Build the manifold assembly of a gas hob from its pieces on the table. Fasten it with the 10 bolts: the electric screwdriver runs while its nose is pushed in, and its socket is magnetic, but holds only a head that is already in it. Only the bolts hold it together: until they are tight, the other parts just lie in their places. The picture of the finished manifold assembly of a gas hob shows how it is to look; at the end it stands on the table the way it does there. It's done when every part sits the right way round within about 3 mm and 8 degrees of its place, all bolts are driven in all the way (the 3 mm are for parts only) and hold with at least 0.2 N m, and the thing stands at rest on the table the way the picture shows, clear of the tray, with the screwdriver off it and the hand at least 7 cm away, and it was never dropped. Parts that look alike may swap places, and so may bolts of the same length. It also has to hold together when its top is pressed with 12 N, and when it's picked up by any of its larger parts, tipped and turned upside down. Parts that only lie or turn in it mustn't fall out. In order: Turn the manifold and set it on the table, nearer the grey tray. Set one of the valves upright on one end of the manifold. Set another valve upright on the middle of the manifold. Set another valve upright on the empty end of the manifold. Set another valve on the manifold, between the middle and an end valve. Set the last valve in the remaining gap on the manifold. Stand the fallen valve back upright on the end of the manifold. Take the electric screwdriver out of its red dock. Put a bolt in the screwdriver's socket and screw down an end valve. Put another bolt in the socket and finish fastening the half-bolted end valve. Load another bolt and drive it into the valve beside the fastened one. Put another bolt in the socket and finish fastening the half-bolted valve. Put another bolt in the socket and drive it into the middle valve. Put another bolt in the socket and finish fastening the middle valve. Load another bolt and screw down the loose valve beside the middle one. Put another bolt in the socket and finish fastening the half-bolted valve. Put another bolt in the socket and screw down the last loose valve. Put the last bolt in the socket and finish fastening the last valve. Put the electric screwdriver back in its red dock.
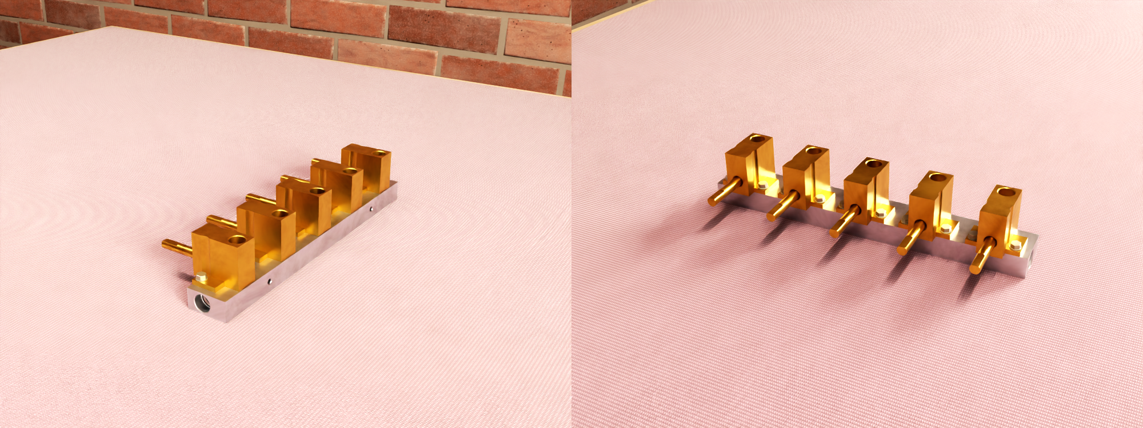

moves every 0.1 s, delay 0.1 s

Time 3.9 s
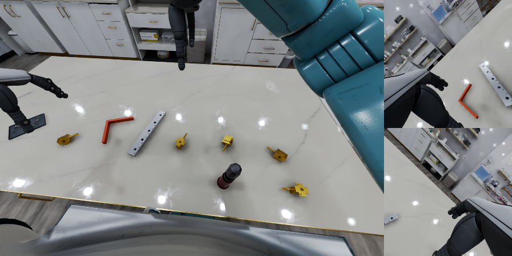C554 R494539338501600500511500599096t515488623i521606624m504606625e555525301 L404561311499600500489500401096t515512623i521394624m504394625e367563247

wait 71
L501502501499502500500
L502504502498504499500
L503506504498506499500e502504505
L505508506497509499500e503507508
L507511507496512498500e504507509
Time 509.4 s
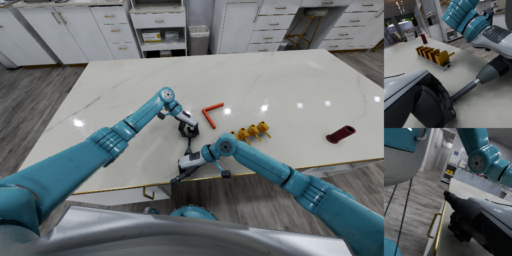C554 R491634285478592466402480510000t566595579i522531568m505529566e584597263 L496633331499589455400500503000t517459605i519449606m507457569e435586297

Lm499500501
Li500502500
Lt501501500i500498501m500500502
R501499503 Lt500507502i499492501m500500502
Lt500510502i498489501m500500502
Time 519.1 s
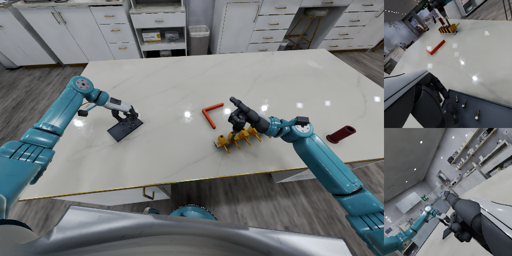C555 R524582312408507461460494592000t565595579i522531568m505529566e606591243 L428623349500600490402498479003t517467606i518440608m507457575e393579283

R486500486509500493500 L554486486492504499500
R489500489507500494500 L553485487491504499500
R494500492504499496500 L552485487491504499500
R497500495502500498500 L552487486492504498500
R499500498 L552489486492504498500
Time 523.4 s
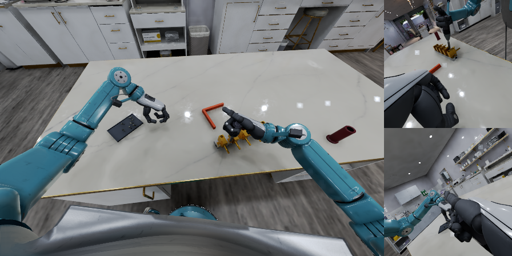C555 R521587307410517461459488590000t565595579i522532568m505529566e606592240 L456616341501597475401497486003t517467606i518440608m507457575e404582290

R499501498 L446513514508497501500
L446515513508497502500
R498500498 L447515513508496502500
L447513513508496502500
R501499501498500501500 L446512514509496501500
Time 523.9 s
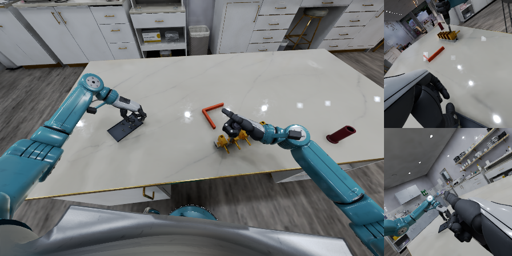C555 R520588307410518461459488590000t565595579i522531568m505529565e606592240 L428623349500599489402498479003t517467606i518440608m507457575e394579284

R505497506495500503500 L447511515509496501500
R509495510493500505500e499499504 L456509511507497501500
R511494512492501507500 L469507507505498501500
R512494513491501507500 L484504503
R511495514491500507500 L495502501501499501500
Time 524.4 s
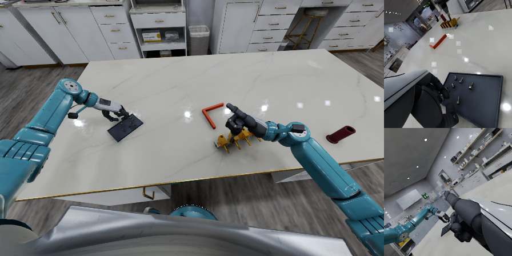C554 R525585312408504460460494591000t565595579i522531568m505529565e605593242 L408628355500600500403500475003t517467606i518440608m507457575e390577283

R509496512493500505500
R506497508496500503500 L500500500
R503498504498501501500
R501499501
hold
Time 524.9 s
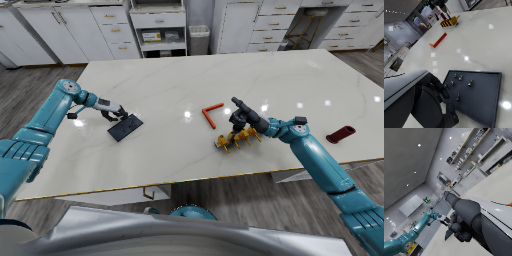C555 R528584315408496460460499592000t565595579i522531568m505529565e604593244 L408628355499600500403499474003t517467606i518440608m507457575e390577283

hold
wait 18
L500500500500499500500i499499500
L501500500500497500500
R500501500 L502500501500492500500i500499500
R500502499 L503500503500486500500
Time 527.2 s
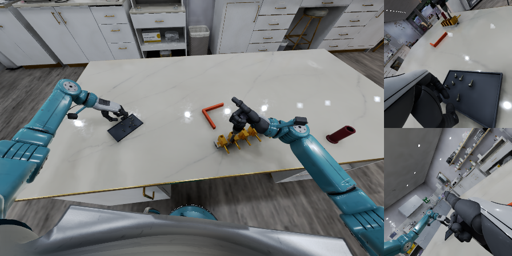C555 R528584315408496460460499592000t565595579i522531568m505529565e604593244 L408628355499600500404499471004t517467606i518439608m507457575e390577281

R500503499 L504499505500481500500e492504486
R500503499 L504499505500476500500
R500504499 L505500506500473500500
R500505499 L505501506500472500500
R499505499 L505500505500472500500
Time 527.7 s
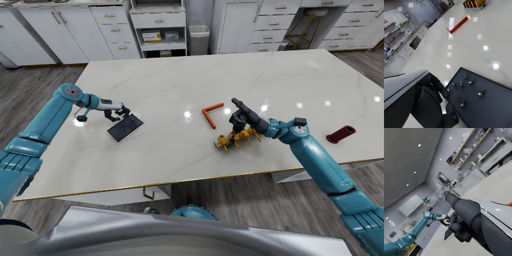C554 R528584315408497460460498592000t565595579i522531568m505529566e604593244 L411628358499600500423499436004t517467606i518439608m507457575e386580274

R499506500 L505499505501472499500
R499506500 L506499506501472499500
R500506500 L506500506500472500500
R500507500 L505500506500473500500
R499507500 L504500505500476500500
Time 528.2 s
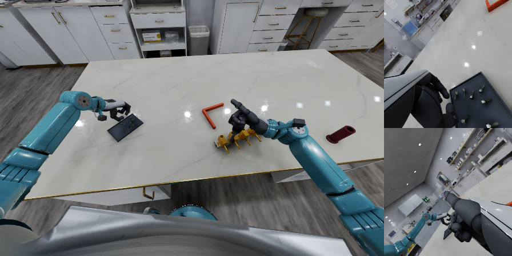C554 R527585315408498460460498592000t565595579i522531568m505529566e603594244 L413628361499600500464499407004t517467606i518439608m507457575e387584269

R499508499i500505493 L503500504500480500500
R500508499 L502500504500487500500
R501508500 L502500503500493500500
L501500501500497500500
hold
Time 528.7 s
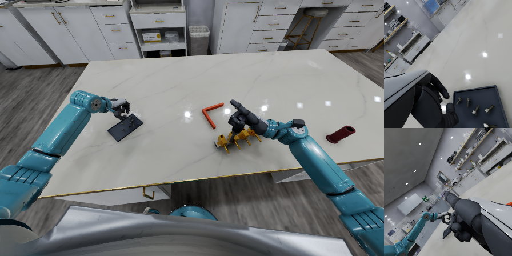C554 R527586315408499460460497592000t565595579i522532568m505529566e603594244 L414627363500600500490500401004t517467606i518439608m507457575e390587270

hold
hold
hold
hold
hold
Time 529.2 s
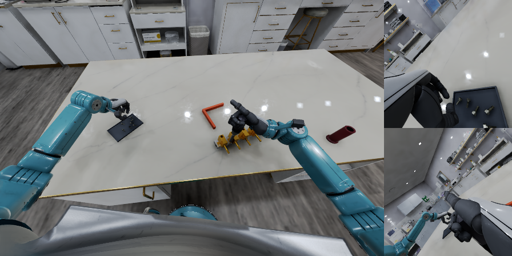C554 R527586315408499460460497592000t565595579i522532568m505529566e603594244 L415627362500600500490500400004t517467606i518439608m507457575e390587270

hold
hold
hold
hold
hold
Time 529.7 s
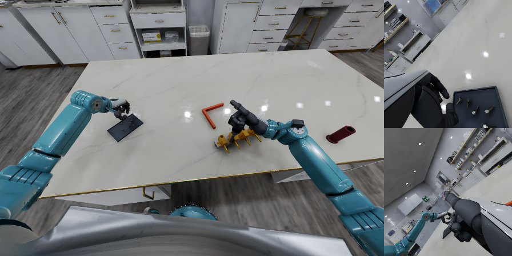C554 R527586315408498460460498592000t565595579i522532568m505529566e603594244 L415627362500600500490500400004t517467606i518439608m507457575e390587270

hold
hold
hold
hold
hold
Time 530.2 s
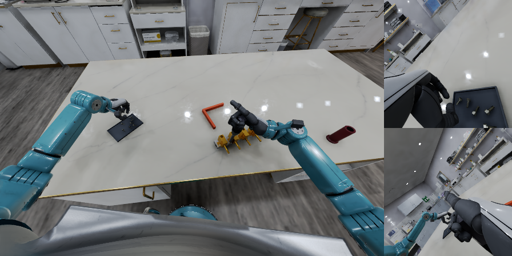C554 R527587315408498460460498592000t565595579i522532567m505529565e603594244 L415627362500600500490500400004t517467606i518439608m507457575e390587270

hold
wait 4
Lt500502500i499499500
hold
Li500499500
hold
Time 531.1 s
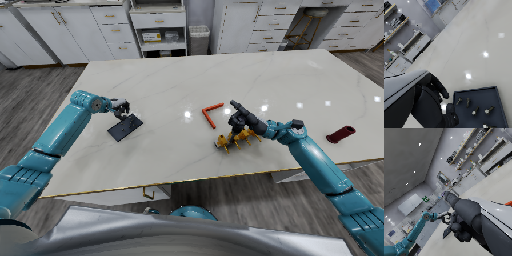C554 R527587315408498460460498592000t565595579i522532568m505529565e603594244 L415627362500600500490500400007t517469606i518438608m507457575e390587270

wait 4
L501501501
L503503500
L505506499
L506509499
L505510499
L503509500
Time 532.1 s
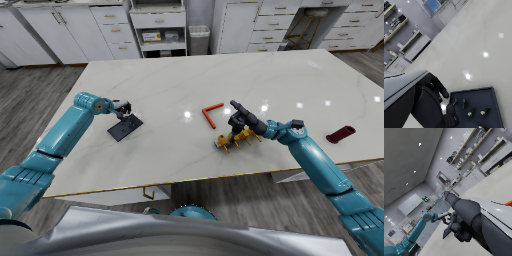C554 R527587315408498460460498592000t565595579i522532568m505529565e603594244 L417630362500600500490500401007t517469606i518438608m507457575e392588269

L501506501
L500504501
hold
L500502500
hold
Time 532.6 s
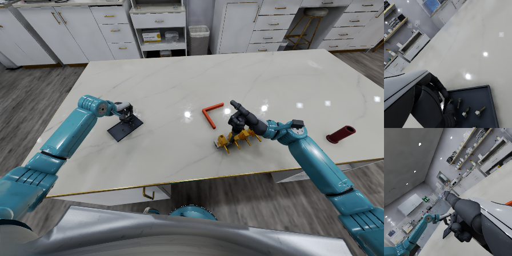C554 R527587315408498460460498592000t565595579i522532568m505529565e603594244 L417633362500600500490500401007t517469606i518438608m507457575e392589269

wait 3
Lt500496500i500504500
Lt500498499i500501499m500500499
Lt501496498i501503498m500500498
Lt501495498i501505498m500500497
Lm500500497
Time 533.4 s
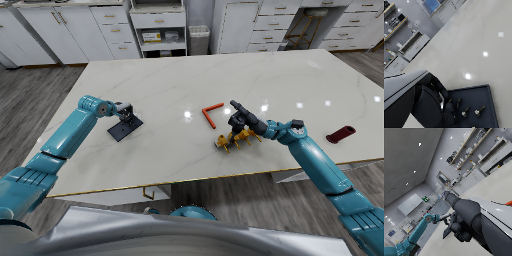C554 R527587315408498460460498592000t565595579i522532568m505529565e603594244 L417633362500600500490500401000t518464605i519441606m507457573e392589269

Lm500500497
Lt500497499i500502499m500500497
L500501500i500502499m500500497
L500503500t500498500i500502500m500500497
R500500500500500499500 L500500500t500498500i500502500m500500497
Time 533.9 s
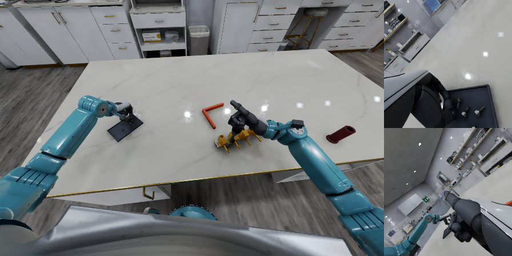C554 R527587315408498460460498592000t565595579i522532568m505529565e603594244 L417633362500600500490500401000t518460604i519446605m507457568e392589269

Lt500498500i500502500m500500497
Lt500499500i500501500m500500497
Li500501501m500499499
Lm500499501
Lt500499500
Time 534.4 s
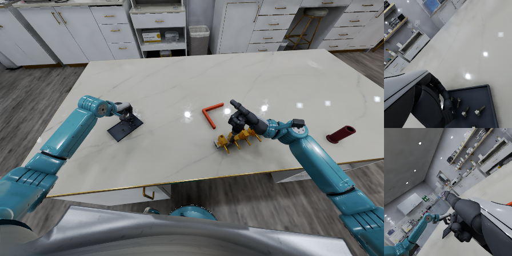C554 R527586315408499460460497592000t565595579i522532567m505529566e603594244 L417633362500600500490500401000t518460605i519446607m507456565e392589269

L500501499
L500503498t500499501
L500504496t500500501m500500501
L500505495i500501500m500500502
L500506495i500500501m500501503
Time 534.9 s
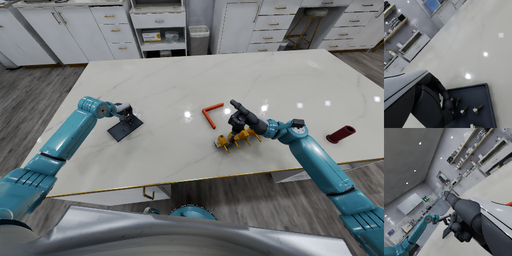C554 R527586315408499460460497592000t565595579i522532567m505529566e603594244 L417633361500600501490501401000t518461606i519446607m507456567e392589268

L499506495i500500501m499501503
L499505495m499500503
Lt500501500
Lm500500502
hold
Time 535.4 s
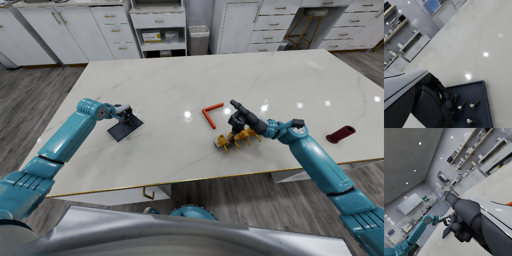C554 R527586315408499460460497592000t565595579i522532567m505529566e603594244 L417634360500600501490501401000t518461606i519445607m506456571e391589266

L500505499t500499500
Lt500500501i500500501m500500502
Lt500496501i500504501m500500503
Lt500499499i500501500
Lt500498498i500502499m500500499
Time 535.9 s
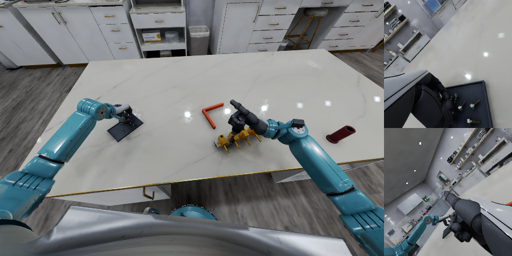C554 R527586315408499460460497592000t565595579i522532567m505529566e603594244 L417633360500600501490501401000t518460607i519446608m506457574e391589267

Lt500497498i500503498m500500497
Lt501496498i501504499
Lt501495498i501504499m500500497
Li501505498m500500497
Lm500500497
